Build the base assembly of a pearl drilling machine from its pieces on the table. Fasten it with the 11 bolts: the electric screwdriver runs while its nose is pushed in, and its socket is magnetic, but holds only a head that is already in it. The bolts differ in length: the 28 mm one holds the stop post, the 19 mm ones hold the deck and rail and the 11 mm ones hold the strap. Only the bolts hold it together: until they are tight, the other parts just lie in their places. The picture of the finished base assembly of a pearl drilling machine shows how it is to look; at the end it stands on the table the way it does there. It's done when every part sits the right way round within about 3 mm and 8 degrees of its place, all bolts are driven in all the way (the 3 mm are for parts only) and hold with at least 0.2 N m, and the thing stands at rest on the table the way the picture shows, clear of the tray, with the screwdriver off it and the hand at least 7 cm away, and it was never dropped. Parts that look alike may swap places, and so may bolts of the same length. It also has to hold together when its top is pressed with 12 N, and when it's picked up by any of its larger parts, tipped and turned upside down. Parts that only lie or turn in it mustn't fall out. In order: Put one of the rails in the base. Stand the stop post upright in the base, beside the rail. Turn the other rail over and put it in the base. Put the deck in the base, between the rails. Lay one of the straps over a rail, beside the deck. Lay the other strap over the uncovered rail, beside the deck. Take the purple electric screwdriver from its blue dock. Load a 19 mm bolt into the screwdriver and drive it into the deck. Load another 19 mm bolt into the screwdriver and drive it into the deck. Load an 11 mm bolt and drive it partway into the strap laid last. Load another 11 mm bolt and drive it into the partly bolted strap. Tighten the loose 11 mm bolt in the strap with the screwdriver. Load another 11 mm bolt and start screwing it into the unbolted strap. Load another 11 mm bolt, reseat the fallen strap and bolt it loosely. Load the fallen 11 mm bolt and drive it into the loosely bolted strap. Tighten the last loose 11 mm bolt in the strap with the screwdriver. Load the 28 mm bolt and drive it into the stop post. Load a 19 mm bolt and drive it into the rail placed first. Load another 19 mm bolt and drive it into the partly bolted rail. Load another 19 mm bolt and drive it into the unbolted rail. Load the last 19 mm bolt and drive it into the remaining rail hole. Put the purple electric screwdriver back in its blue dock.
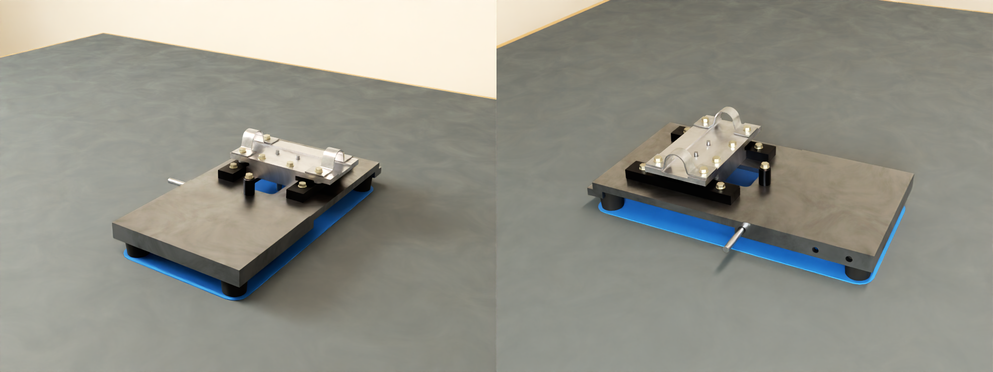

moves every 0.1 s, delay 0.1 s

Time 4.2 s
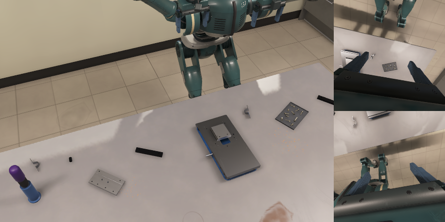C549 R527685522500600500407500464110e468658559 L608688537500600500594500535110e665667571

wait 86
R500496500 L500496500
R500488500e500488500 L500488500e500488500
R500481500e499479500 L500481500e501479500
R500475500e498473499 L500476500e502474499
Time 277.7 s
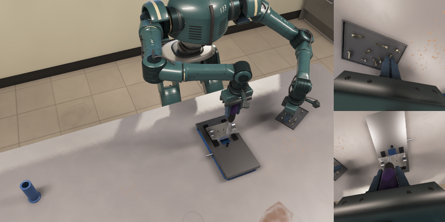C549 R565731442500600500407500464035e490677448 L639776471499600500442499418003e659715543

R499498500 L501495499
R500489500 L499490499500502501500
R503479503 L495485499497509505500
R507467507 L490482498494517510500
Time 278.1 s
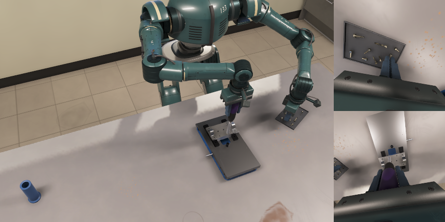C549 R565728442500600500407500464035e490676448 L639773470498600499440498420003e659714543

R515462512 L482480498490526515500
R521461515 L474479497485532518500
R525462518 L470480495481534519500
R526465521 L469482495478534518500
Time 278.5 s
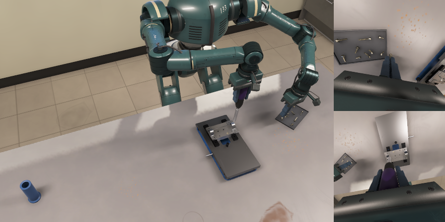C549 R572712447500600500407500464035e497668449 L630764469472595487417470453003e662712549

R527472522 L470484495475533517500
R526481520 L471485496472532516500
R521492516 L472485496469530514500
R515500512 L472486495466527513500
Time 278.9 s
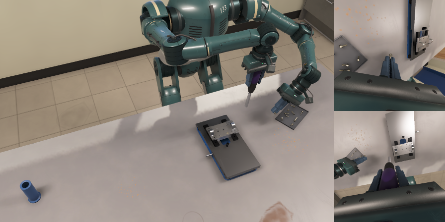C549 R583702456499600500407499464035e509662454 L617756467441577475419442512003e662714555

R507506506 L470486495464524512500
R502508502 L469486495463522511500
L468486495461519510500
L469486495460516510500
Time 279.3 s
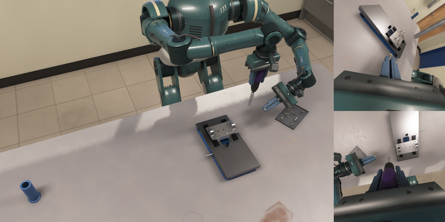C549 R586704459499600500407500464035e513662455 L604750465419547465443452567003e658722559

L470487496461512509500
L471490496464509508500
L474493493473505505500
L477495491483502503500
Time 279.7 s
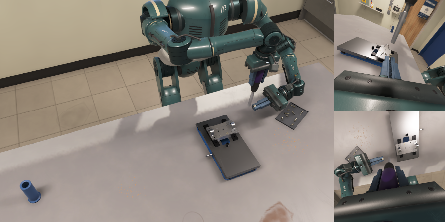C549 R586704459500600500407500464035e513662455 L592745463409515462460491591003e648735560

L482497492
L487499495
L494500497500500500500
L498500499
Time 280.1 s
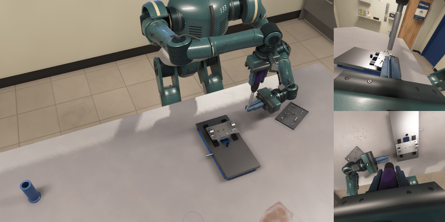C549 R586704459500600500407500464035e513662455 L585744460408509461461499592003e642740557

hold
hold
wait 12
R500500502
R499501505
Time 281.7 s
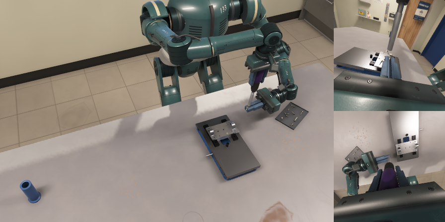C549 R586704459500600500407500464035e513662455 L584744460408509461461499592003e642740556

R499503504
R500504502
R500504501
R500504501
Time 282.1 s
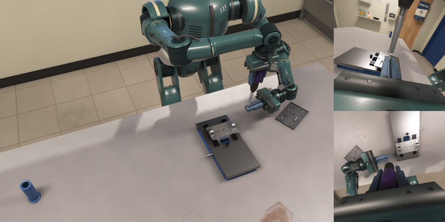C549 R586706460500600500407500464035e512663455 L584744460408509461461499592003e642740556

R500504500
R499504500
R499504500
R499504501
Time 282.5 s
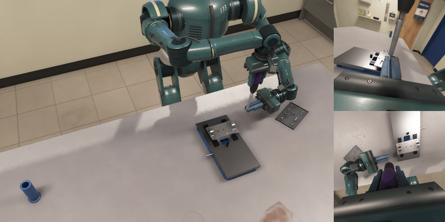C549 R586707460500600500407500464035e512664454 L584744460408510461461499592003e642740556

R500504501
R500504501 L500497500499500501500
R500504500
R499505500
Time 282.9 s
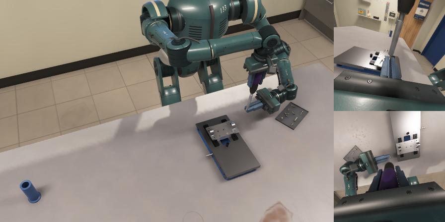C549 R586708461500600500407500464035e512664454 L584744460408510461461499592003e642740556

hold
R500505501
R501506501
hold
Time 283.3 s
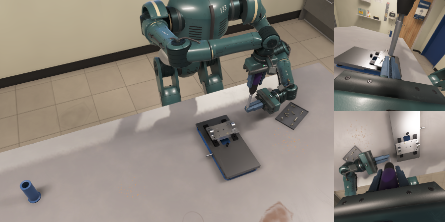C549 R585709460499600500407499464035e512665454 L585744460408510461461500592003e642740556

R500504500
R500504500
R500502500
R500499500
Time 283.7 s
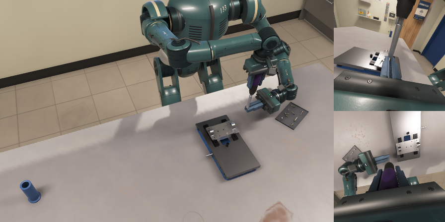C549 R586709460500600500407500464035e512665454 L584744460408510461461499592003e642740556

R501498500
hold
hold
hold
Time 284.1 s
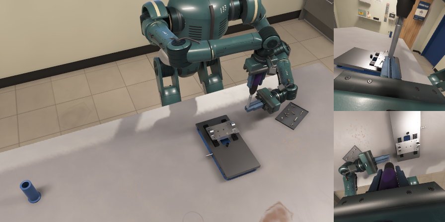C549 R586709460499600500407499464035e512665454 L584744460408509461461500592002e642740556

hold
hold
hold
hold
R500500500
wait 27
L500500500500500500514
L500500500500500500511
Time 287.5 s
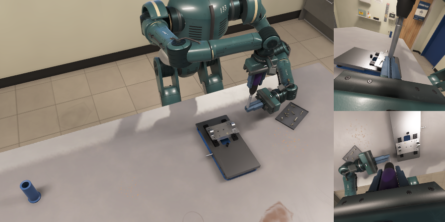C549 R586709460499600500407499464035e512665454 L584744460408509461461500592002e642740556

hold
hold
R499499500501500500500 L501500500
R496498498 L506501502
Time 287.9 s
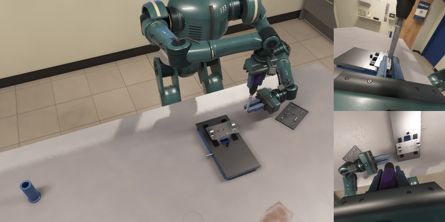C549 R586709460500600500407500464035e512665454 L584744460408509461461500592013e642740556

R492496497 L512501506
R486495493 L519503509505500496500
R479495488 L525505511512499492500
R471498480 L533509515520497487500
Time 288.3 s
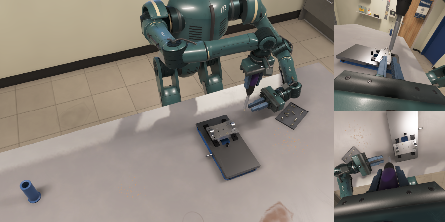C549 R581708458500600500407500464035e509665453 L591745463409515461460496592013e644738558

R464501473 L540512519526494482503
R461507469 L544515522530491479500
R463512468e463507494 L545518525532488477495
R470517472 L546518526532485475500e519464508
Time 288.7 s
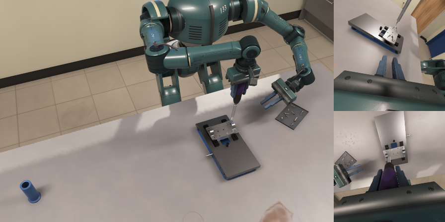C549 R566710446500600501407500464035e494667449 L608751471422553466447474581016e658723564

R478520478 L547517526530482474500
R487519486 L548519525528480473500
R493515493 L548519523525479472500
R497513498 L544519522520480474500
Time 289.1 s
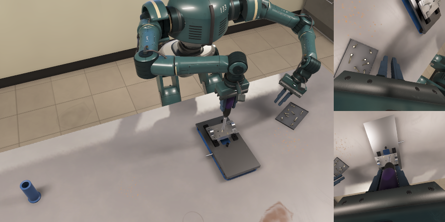C549 R557718438500600501407500464035e484671448 L629759482459589482417472549011e665709567

R499510500 L539518521516482477500
R500505501 L531518517512485481500
L522518512509488485500
L513515507505493490500
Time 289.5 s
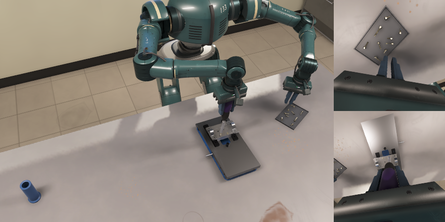C549 R557722438500600500407500464035e483673448 L644767490493600497403494521011e665707566

L505512503502497495500
R500499500 L501507501
hold
hold
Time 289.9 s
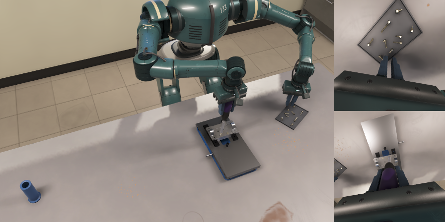C549 R557722437500600500407500464035e483673448 L647771492500600500401500517011e665708564

hold
L500500500
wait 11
R500502502
R499504504
R499504504
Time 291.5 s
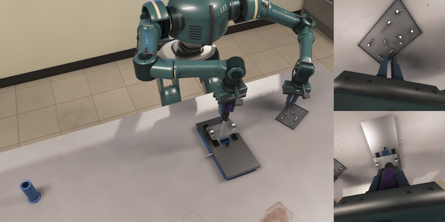C549 R557723438500600500407500464035e483674448 L647771491499600500401499517011e665708564

R500503502
R500502500
R500502500
R500501499
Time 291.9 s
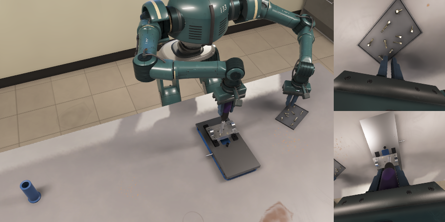C549 R557724439500600501407500464035e483675448 L647771491499600500401499517011e665708564

R500501499
R500501500
R500502500
R499503500
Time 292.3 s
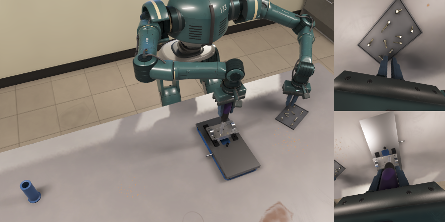C549 R557725439500600500407500464035e483675448 L647771491499600500401499517011e665708564

R499505501
hold
hold
R500503500
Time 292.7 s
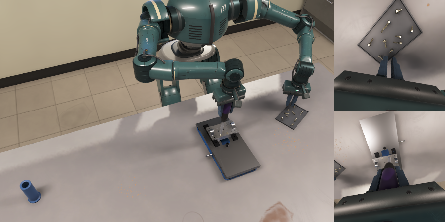C549 R557726439500600500407500464035e483675448 L647771492499600500401500517011e665708564

hold
hold
hold
hold
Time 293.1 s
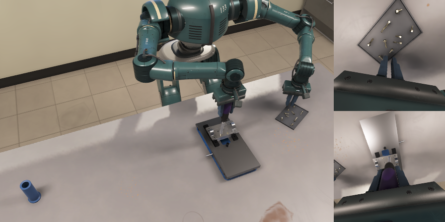C549 R557726439500600500407500464035e483675448 L647771492499600500401499517011e665709564

hold
hold
R498504501
hold
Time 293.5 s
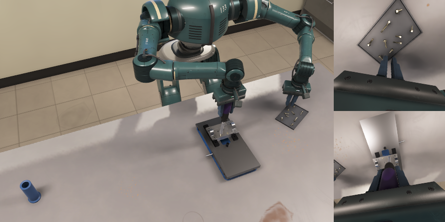C549 R557726439500600500407500464035e483675448 L647771492499600500401499517011e665709564

R500503500
hold
R501502499
R500499499500500499500
